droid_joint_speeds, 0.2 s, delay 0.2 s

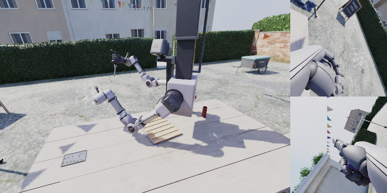R joints 76 11 68 98 -65 57, 666 -123 595, -32 88 36, 95 29 15, 0, tips 65 96 80, 21 37 70, 5 33 65, -11 31 63, -28 44 73. L joints 45 4 100 41 -86 86, 676 139 286, 24 -96 -16, -84 -28 46, 0, tips 17 -40 108, 21 -52 109, 5 -44 67, -12 -41 59, -28 -39 53. Torso joints 292. Base. Camera -119 948 734, 38 -83 -41, -92 -40 -5

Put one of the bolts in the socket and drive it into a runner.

[0.24, -0.27, -0.19, -0.15, -0.01, 0.05, 1.00, 0.000, 0.000, 0.000, 0.000, 0.000, 0.000, 0.000, 0.000, 0.000, 0.000, 0.000, 0.000, 0.000, 0.000, 0.000, 0.00, -0.29, -0.01, 0.37, 0.35, 0.01, 1.00, -0.006, -0.003, 0.005, 0.000, 0.000, 0.000, 0.000, 0.000, 0.000, 0.000, 0.000, 0.000, 0.000, 0.000, 0.000, 0.000, 0.000, 0.000, 0.00]
